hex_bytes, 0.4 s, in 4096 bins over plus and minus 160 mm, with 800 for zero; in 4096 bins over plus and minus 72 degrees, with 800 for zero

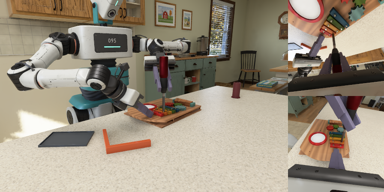R 16 243 678, 59 64 49, 64 0 -77, 0. L 76 141 683, 8 58 -81, 100 0 9, 29. Base. Camera 283, 0 25 97, 100 2 0

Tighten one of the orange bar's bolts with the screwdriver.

800800800800800800F7A83680C81D800800800FFF800800800
